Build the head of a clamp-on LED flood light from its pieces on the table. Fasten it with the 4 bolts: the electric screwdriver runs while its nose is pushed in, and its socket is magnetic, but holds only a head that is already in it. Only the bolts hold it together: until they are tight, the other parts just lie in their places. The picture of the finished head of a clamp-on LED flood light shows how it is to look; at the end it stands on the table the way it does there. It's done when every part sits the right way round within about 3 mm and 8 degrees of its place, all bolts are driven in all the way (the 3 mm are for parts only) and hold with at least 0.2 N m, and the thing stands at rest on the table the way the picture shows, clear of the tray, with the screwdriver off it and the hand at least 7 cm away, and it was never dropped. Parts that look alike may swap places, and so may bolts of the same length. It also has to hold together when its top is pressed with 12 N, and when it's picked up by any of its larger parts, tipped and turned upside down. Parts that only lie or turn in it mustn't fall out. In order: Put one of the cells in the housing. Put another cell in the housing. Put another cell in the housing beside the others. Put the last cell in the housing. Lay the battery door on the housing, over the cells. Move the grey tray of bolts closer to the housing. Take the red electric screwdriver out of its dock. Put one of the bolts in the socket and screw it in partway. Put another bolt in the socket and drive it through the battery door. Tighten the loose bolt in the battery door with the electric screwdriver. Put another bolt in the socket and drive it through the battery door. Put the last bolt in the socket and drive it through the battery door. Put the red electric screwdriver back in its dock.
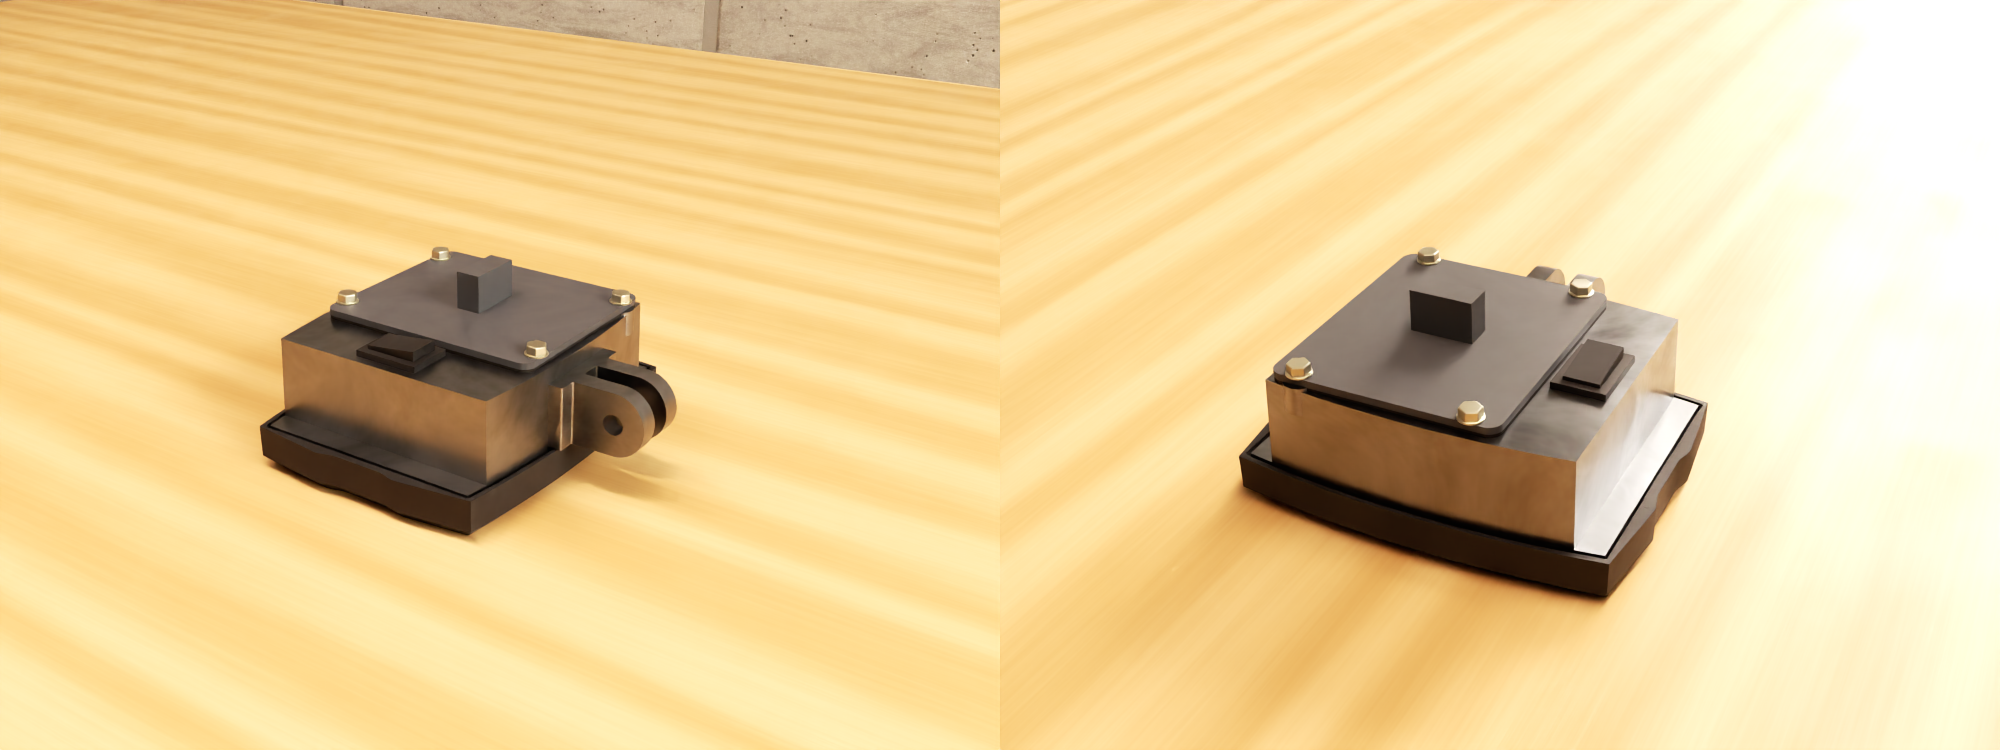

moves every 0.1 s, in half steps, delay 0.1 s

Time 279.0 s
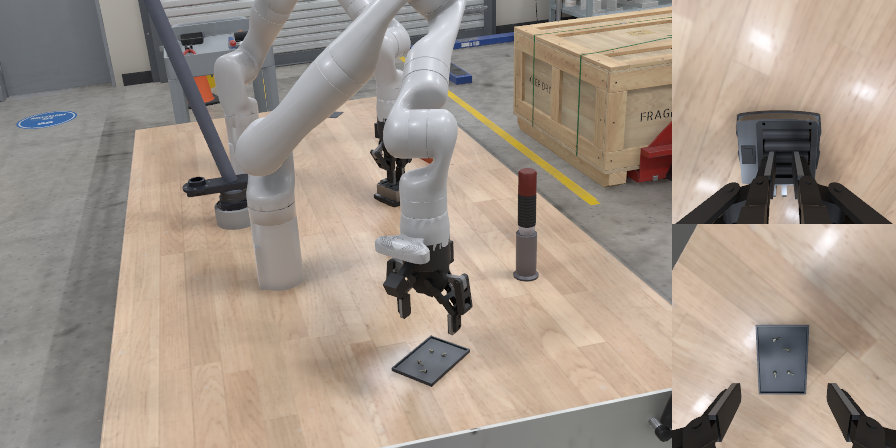C524 R524671518500600500423500563085e537549584 L522675692499600499419499442018e483536726

L498490498500502500540
L497480497500502500540
L497474495500500498528
L497478495
L497488497
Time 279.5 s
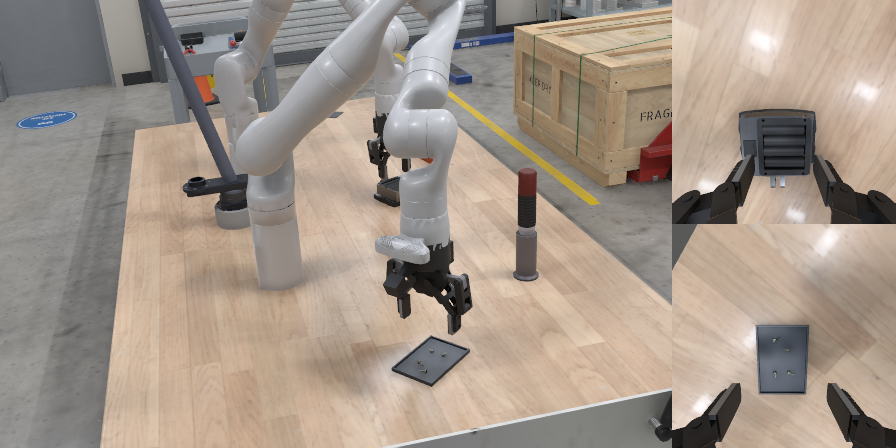C524 R524671518500600500423500563085e537549584 L521671692500600500418500442062e481534727

hold
hold
hold
hold
L500500500
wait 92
L500500500500500500470
L497500503
L494500507
L491500521
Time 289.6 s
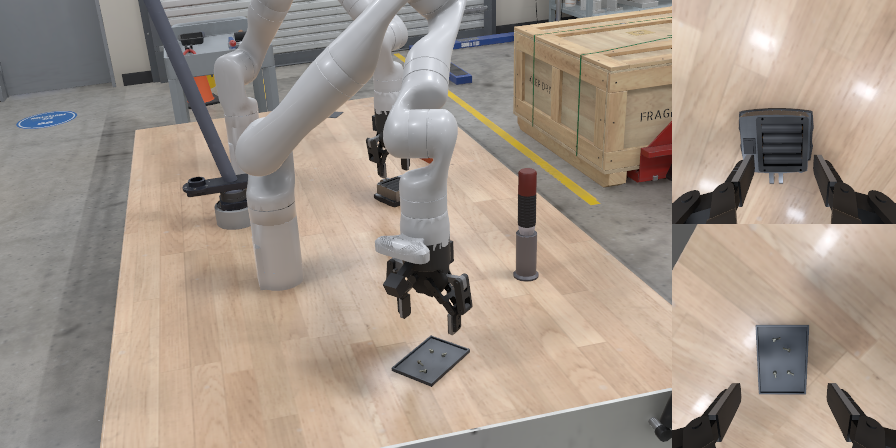C524 R524671518500600500423500563085e537549584 L520670692500600500418500442048e480533728

L486500536
L482502545
L480506543
L485514531
L491526521
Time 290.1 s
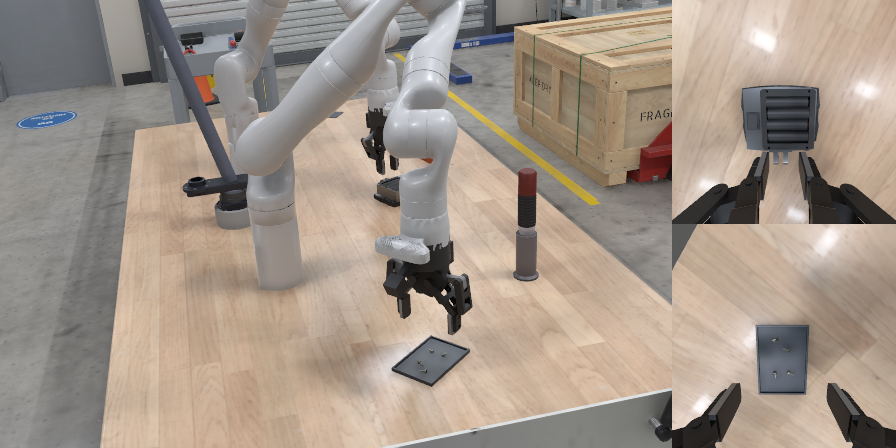C524 R524671518500600500423500563085e537549583 L517671700500600500418500442032e478530732

L496532509
L499536506
L502526500
L500516500
L500508500
